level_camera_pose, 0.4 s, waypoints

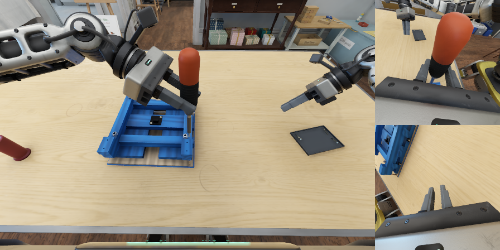R 335 351 352, -61 79 3, 57 42 71, 16. L 9 209 228, 85 48 -22, -25 0 -97, 36. Base. Head 0 52. Camera 453, 0 79 61, 100 0 0
R584588338439579503557542571016 L502552307585548478475500403036 B500500500 E500500

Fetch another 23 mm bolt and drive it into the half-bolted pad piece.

R604593333469595502585527546016 L502555307585548477474499403026
